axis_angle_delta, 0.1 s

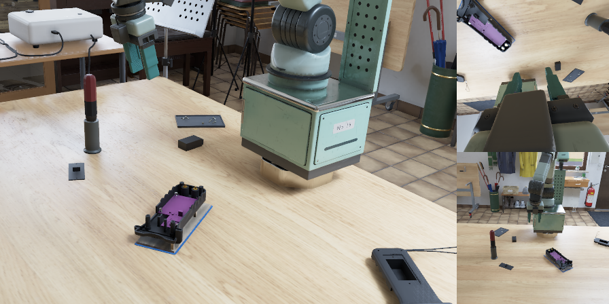R 386 -127 1058, -26 -1 -97, 6 -100 0, 51. Camera 1019 914 1405, -59 -70 -40, -78 63 6

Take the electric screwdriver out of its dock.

position: 0.7 -5.4 0.0; rotation: -0.01 -0.59 -0.81 12.1
